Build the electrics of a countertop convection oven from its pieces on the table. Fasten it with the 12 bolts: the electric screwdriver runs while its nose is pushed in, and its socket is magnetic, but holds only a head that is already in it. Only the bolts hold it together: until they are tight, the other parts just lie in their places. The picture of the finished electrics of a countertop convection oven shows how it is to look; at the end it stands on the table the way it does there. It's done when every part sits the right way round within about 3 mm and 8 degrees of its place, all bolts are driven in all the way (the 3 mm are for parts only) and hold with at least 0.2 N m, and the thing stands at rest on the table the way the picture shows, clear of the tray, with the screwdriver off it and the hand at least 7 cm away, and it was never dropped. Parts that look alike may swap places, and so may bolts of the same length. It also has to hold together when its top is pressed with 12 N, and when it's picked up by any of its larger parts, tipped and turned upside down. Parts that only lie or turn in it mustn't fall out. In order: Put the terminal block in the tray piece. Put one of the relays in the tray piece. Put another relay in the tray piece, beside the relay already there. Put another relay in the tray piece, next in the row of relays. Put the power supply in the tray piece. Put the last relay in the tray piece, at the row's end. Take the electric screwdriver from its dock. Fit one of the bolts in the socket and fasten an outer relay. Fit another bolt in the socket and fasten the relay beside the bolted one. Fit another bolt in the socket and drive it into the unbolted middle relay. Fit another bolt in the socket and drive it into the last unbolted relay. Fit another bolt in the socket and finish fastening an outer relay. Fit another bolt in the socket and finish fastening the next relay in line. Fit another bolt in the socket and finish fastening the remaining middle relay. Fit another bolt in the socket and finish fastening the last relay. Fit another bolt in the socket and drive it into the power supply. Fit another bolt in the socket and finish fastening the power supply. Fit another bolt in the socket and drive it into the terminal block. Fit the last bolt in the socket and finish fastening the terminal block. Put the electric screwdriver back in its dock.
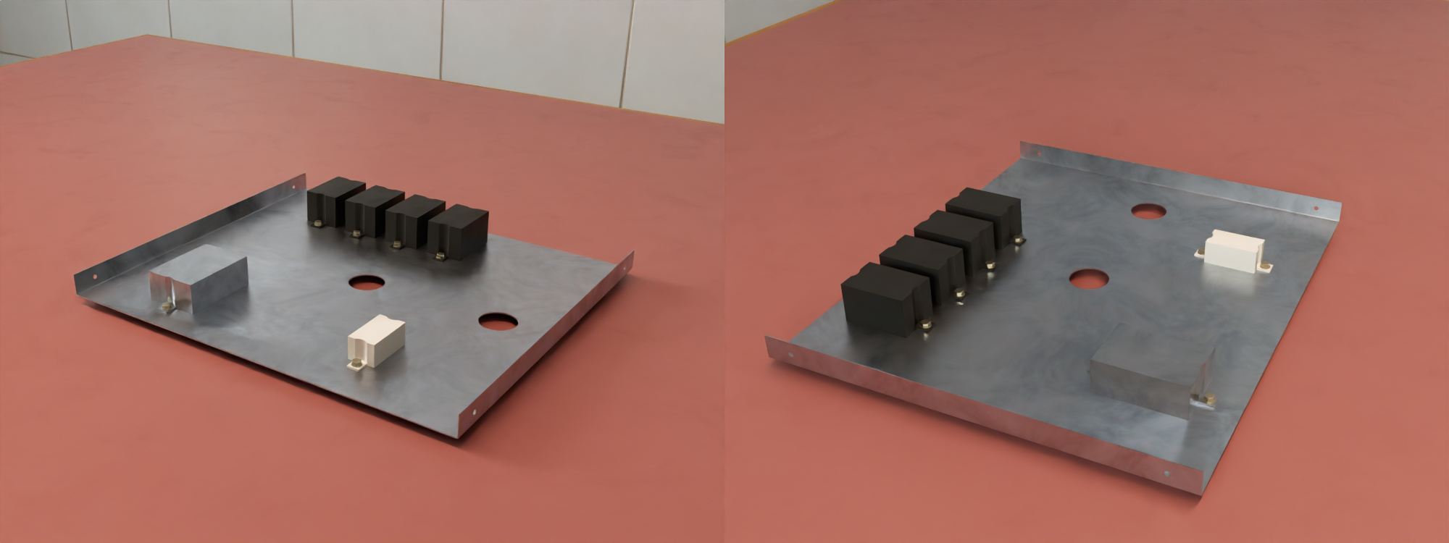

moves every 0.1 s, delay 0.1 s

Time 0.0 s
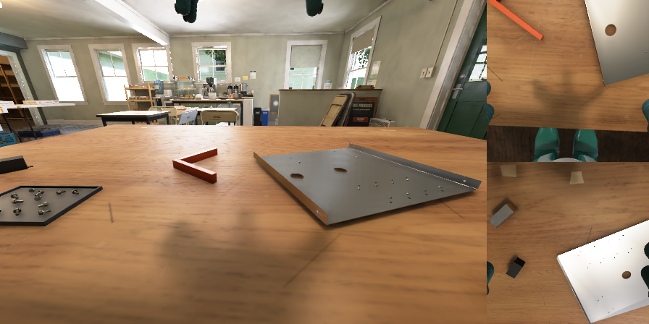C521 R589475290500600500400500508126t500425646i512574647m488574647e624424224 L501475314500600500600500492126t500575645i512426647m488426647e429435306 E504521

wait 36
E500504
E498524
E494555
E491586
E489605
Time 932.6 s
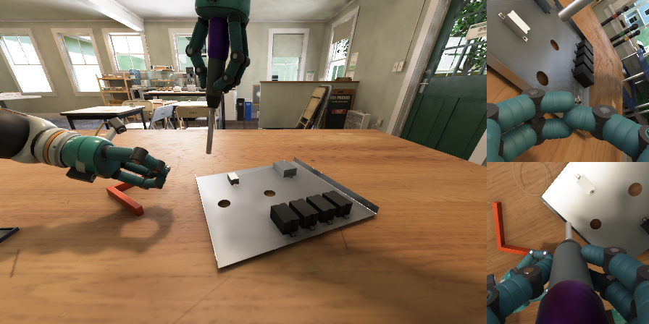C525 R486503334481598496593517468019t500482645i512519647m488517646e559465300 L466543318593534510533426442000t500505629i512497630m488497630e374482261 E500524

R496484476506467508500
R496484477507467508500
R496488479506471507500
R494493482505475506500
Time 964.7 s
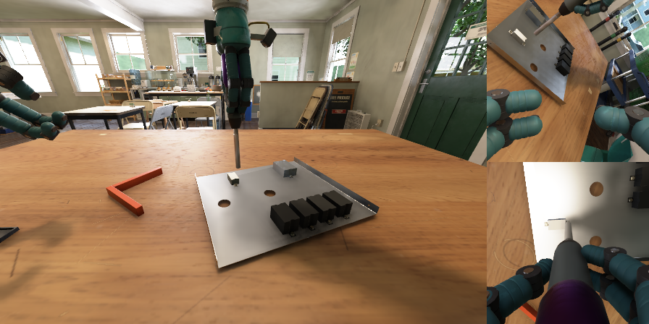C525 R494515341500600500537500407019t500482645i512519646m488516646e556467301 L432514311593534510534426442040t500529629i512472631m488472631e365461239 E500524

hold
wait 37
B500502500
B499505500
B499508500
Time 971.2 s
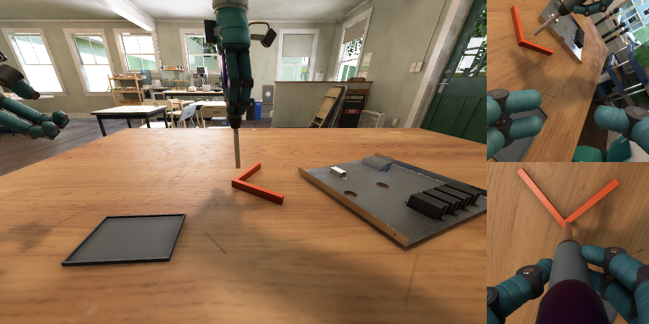C524 R490509346500600500536500407019t500482645i512519646m488516646e551461305 L427508317594534509533426441040t500529629i512472631m488472631e359455246 E500524

B495539500
B495539500
B495538500
B495538500
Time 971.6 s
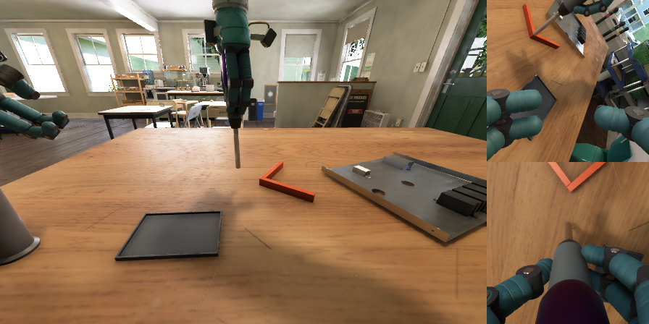C524 R493506344500600500536500407019t500482645i512519646m488516646e555458303 L431505315594534509533426441040t500529629i512472631m488472631e363452243 E500524

B496537500
B496536500
B496534500
B496533499
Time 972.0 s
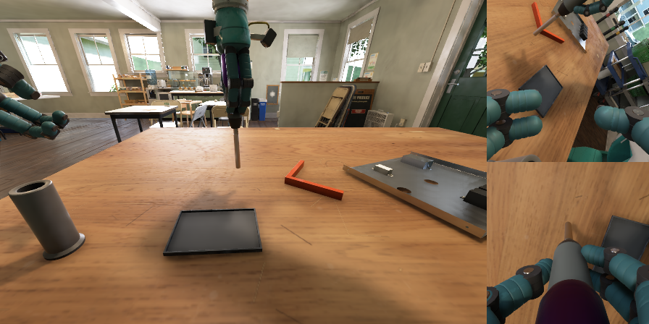C524 R487511342500600500536500407019t500482645i512519646m488516646e549463300 L425510313594534509533426441040t500529629i512472631m488472631e357457241 E500524

B496532500
B496530500
B497528500
B497526500
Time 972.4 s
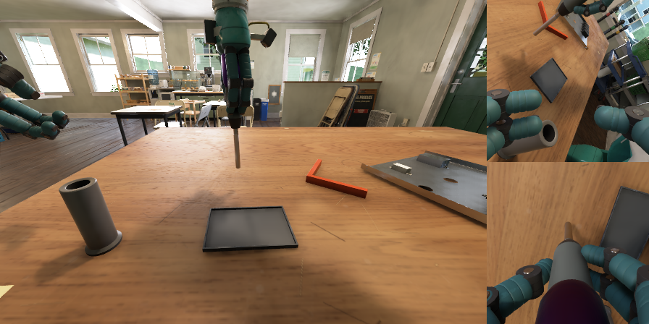C524 R492510342500600500535500406019t500482645i512519646m488516646e553462300 L429508313594534508532426441040t500529629i512472631m488472631e361456242 E500524

B497525500
B497523500
B498521500
B498518500
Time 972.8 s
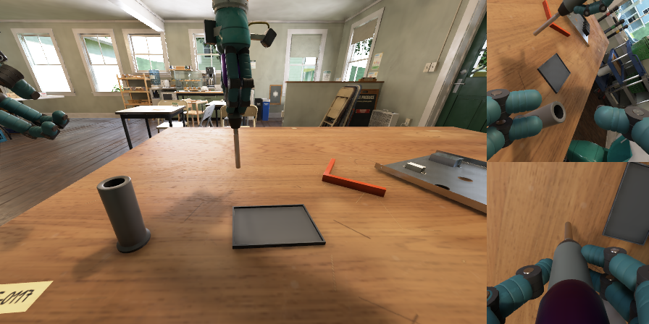C524 R493509344500600500535500406019t500482645i512519646m488516646e555461302 L431508315594534509533426441040t500529629i512472631m488472631e363455244 E500524

R501499500 B498516500
B498513500
B499511500
B499509500
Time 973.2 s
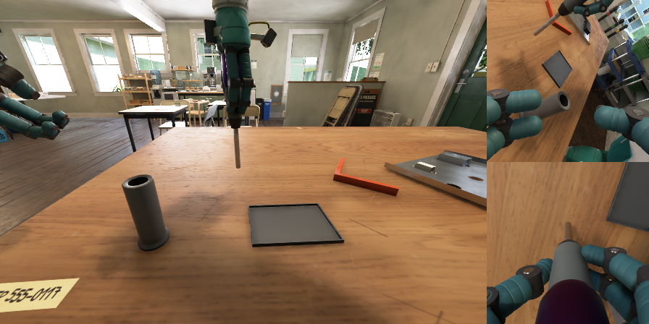C524 R492510342500600500535500406019t500482645i512519646m488516646e553462300 L429509313594534508532426441040t500529629i512472631m488472631e361456243 E500524

B499507500
B499504500
hold
hold
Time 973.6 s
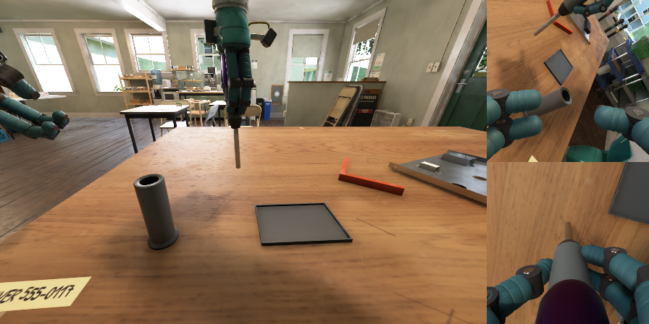C524 R494511340500600500534500406019t500482645i512519646m488516646e555463298 L431510312594534507532426441040t500529629i512472631m488472631e362457242 E500524

hold
hold
hold
hold
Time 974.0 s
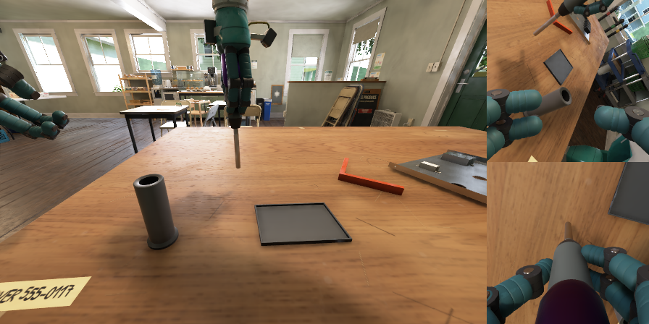C524 R494511340500600500534500406019t500482645i512519646m488516646e555463298 L432510312594534507532426441040t500529629i512472631m488472631e362457242 E500524

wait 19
R499498499
R497496496
R494493491500501500500
R488489483500503501500
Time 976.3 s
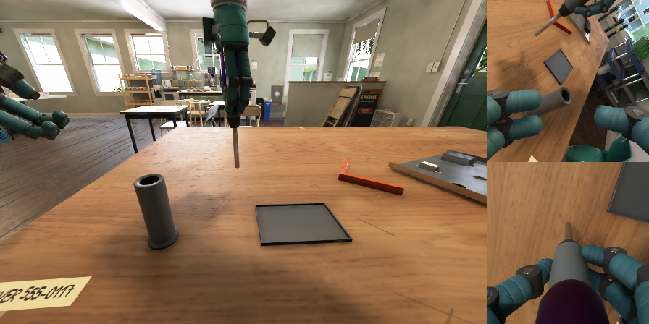C524 R494510339500600500534500406019t500482645i512519646m488516646e555463298 L432510312594534507532426441040t500529629i512472631m488472631e362457242 E500524

R483486476500504501500
R478483470499504501500
R475481466499504501500
R474481464499505501500e489485498
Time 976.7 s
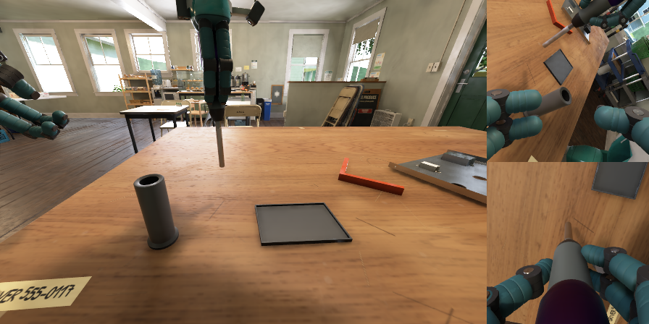C524 R485504328499600500528500404019t500482645i512519646m488516646e553460298 L432510312594534507532426441040t500529629i512472631m488472631e362457242 E500524

R474482465499505501500e488481497
R473481465499505501500
R473479467500504501500
R476482471500504501500
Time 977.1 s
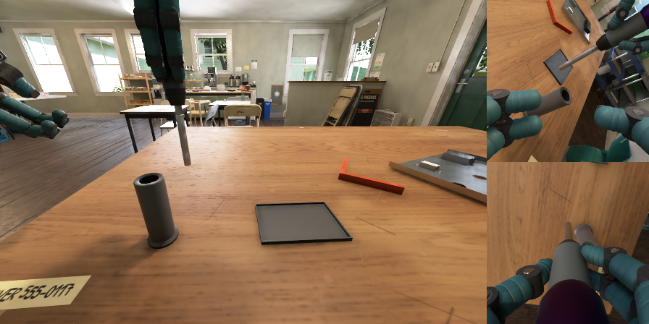C524 R474496313497600499521500402019t500482645i512519646m488516646e547453297 L432509312594534507532426441040t500529629i512472631m488472631e362457242 E500524

R481486475499504501500
R487490483499502501500
R492493491499501501500
R496496496
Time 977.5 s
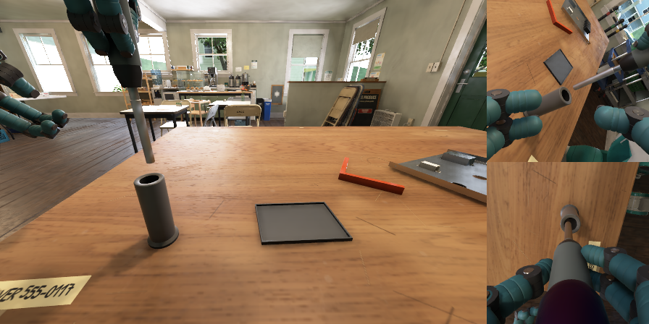C524 R466490304496600499517500401019t500482645i512519646m488516646e541449295 L432509312594534507532426441040t500529629i512472631m488472631e362457242 E500524

hold
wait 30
R500500500
R499502499
R499507499
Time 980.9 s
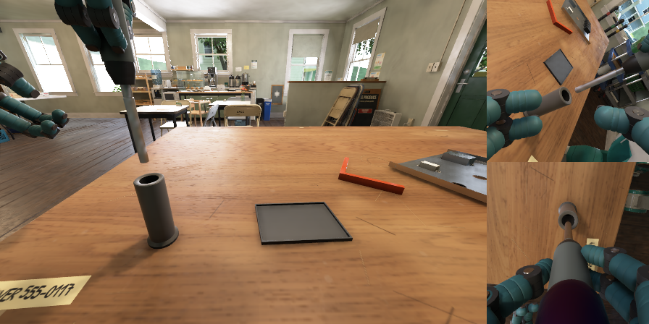C524 R465490303496600499517499401019t500482645i512519646m488516646e540449295 L432509312594534507532426441040t500529629i512472631m488472631e362457242 E500524

R500513499
R500521500
R500528501
R500532501
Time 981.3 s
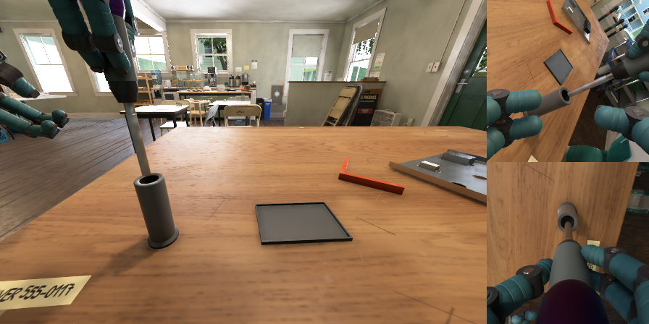C524 R465496303496600499517499401019t500482645i512519646m488516646e540452296 L432509312594534507532426441040t500529629i512472631m488472631e362457242 E500524

R500534500
R501533498
R501531497
R500524498
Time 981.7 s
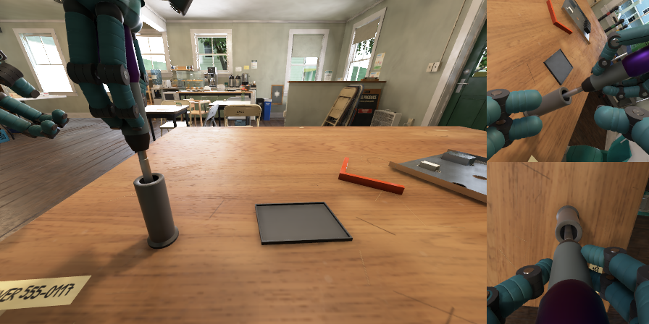C524 R465511303496600499517499401019t500482645i512519646m488516646e542461297 L432509312594534507532426441040t500529629i512472631m488472631e362457242 E500524

R500516500
R500507501
hold
hold
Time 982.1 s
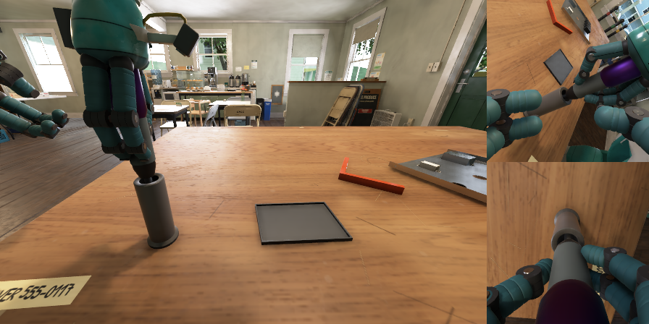C524 R465519303496600499517499401019t500482645i512519646m488516646e542465297 L432509312594534507532426441040t500529629i512472631m488472631e362457242 E500524

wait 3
R500499500
R500500500
R500502500
R500503500
R500503500
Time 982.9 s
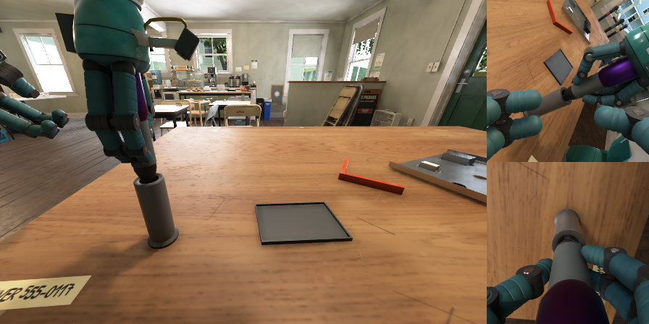C524 R465520303496600499517499401019t500482645i512519646m488516646e542466297 L432509312594534507532426441040t500529629i512472631m488472631e362457242 E500524

R500503500
R499503499
R499503499
R500502499
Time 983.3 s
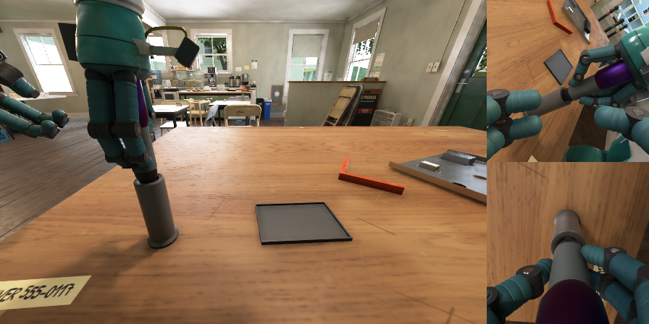C524 R465522303496600499517499401019t500482645i512519646m488516646e542467297 L432509312594534507532426441040t500529629i512472631m488472631e362457242 E500524

R500503499
R500499500
R500497500500500500500
hold
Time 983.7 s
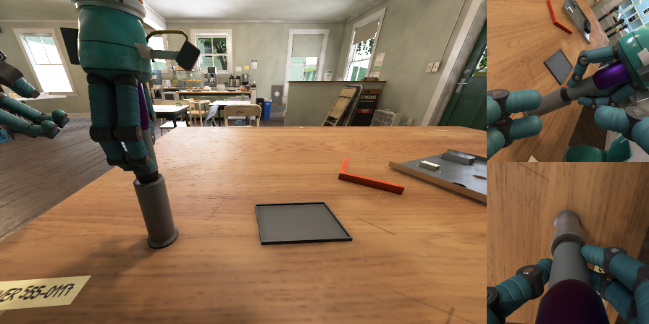C524 R465522303496600499517499401019t500482645i512519646m488516646e542467297 L432509312594534507532426441040t500529629i512472631m488472631e362457242 E500524

hold
R500499500
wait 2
R500500499t500520491i500482493m500484493
Rt500505499i500495499m500496499
Rt500499500i500501500m500501500
Rt500498500i500502500m500502500
Rt500498499i500503499m500503499
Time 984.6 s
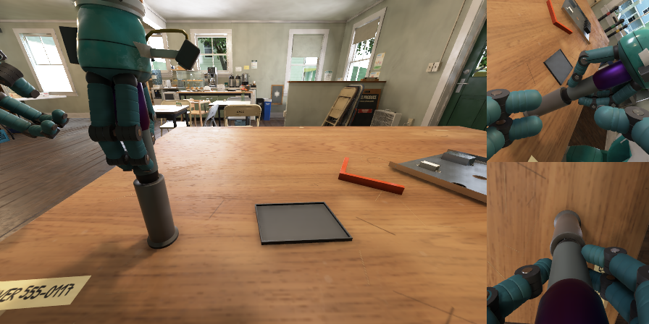C524 R465522303496600499517500401022t500480646i512520647m488517647e542467297 L432509312594534507532426441040t500529629i512472631m488472631e362457242 E500524

Rt500496499i500505499m500506499
Rt500486500i500513500m500515500
Rt500482500i500515500m500518501
Rt500487500
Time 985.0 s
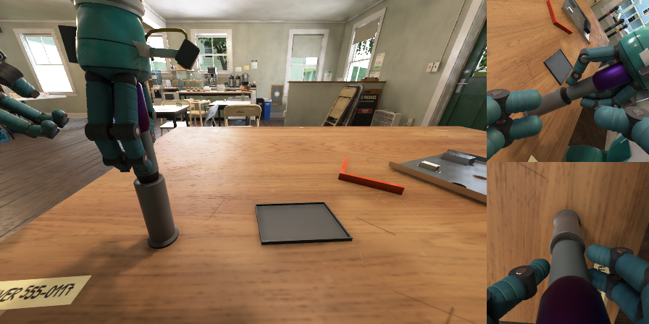C524 R465522303496600499517500401034t500473645i512526646m488524646e542467297 L432509312594534507532426441040t500529629i512472631m488472631e362457242 E500524

Rt500494500
hold
hold
R500499500i500501500
R500495501
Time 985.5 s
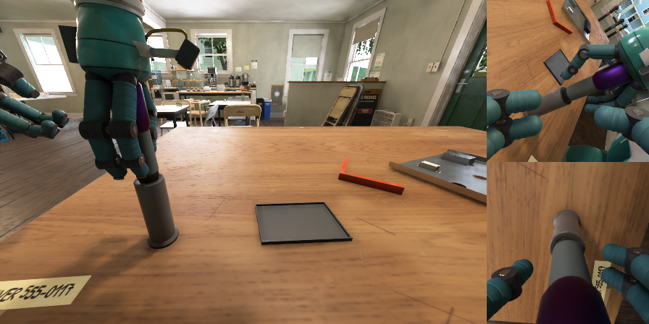C524 R465522303496600499517499401060t500461645i512537646m488538647e542467297 L432509312594534507532426441040t500529629i512472631m488472631e362457242 E500524

R500490501t500499500i500502500m500502500
R499482501
R499474501t500497500i500503500m500503500
R500468501
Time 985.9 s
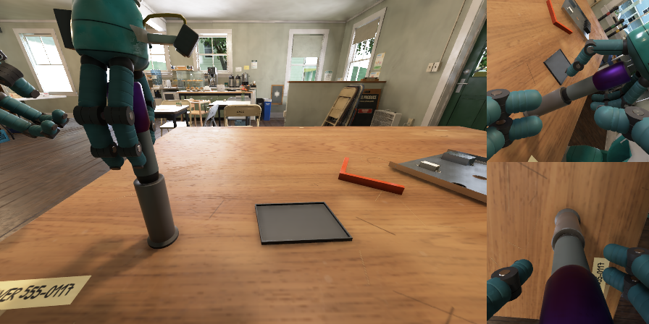C524 R465517303496600499517499401061t500460645i512539646m488539647e542464297 L432509312594534507532426441040t500529629i512472631m488472631e362457242 E500524

R500464500t500497500i500503500m500503500
R500464500
R500465500t500497500i500503500m500503500
R501469500t500498500
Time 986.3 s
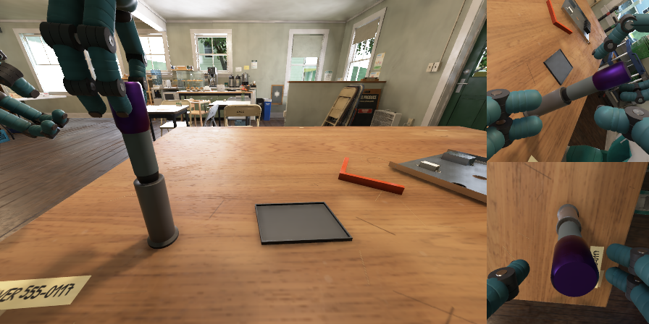C524 R465503303496600499517500401067t500457645i512542646m488542647e541456296 L432509312594534507532426441040t500529629i512472631m488472631e362457242 E500524

R502475501
R501483501t500499500
R501489500
hold
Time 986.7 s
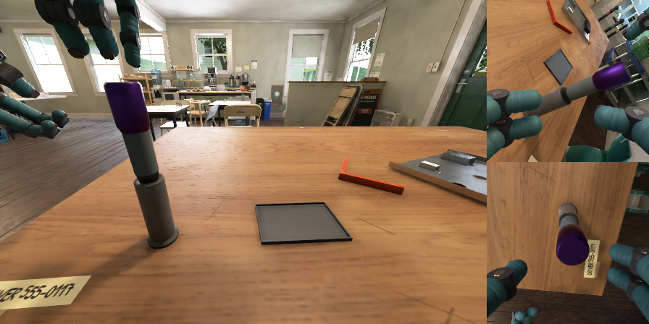C524 R466491304496600499517500401071t500455645i512543646m488543647e540450295 L432509312594534507532426441040t500529629i512472631m488472631e362457242 E500524

hold
hold
hold
hold
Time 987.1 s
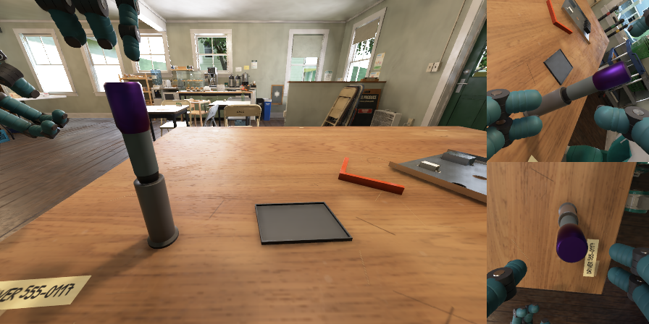C524 R466490303496600499517499401071t500455645i512543646m488543647e540449295 L432509312594534507532426441040t500529629i512472631m488472631e362457242 E500524

hold
hold
hold
hold
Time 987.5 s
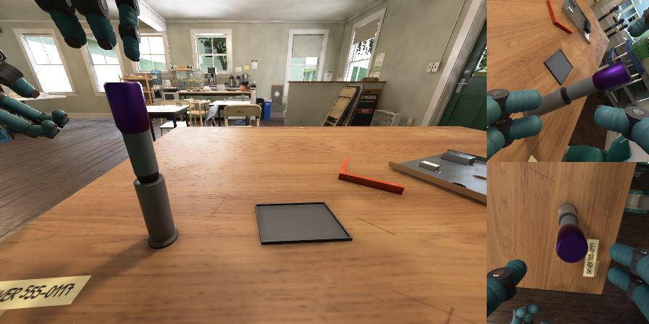C524 R466490303496600499517499401071t500455645i512543646m488543647e540449295 L432509312594534507532426441040t500529629i512472631m488472631e362457242 E500524

hold
hold
hold
hold
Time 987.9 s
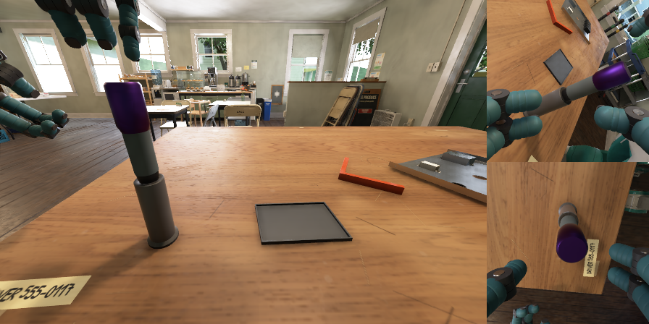C524 R466490303496600499517499401071t500455645i512543646m488543647e540449295 L432509312594534507532426441040t500529629i512472631m488472631e362457242 E500524

done
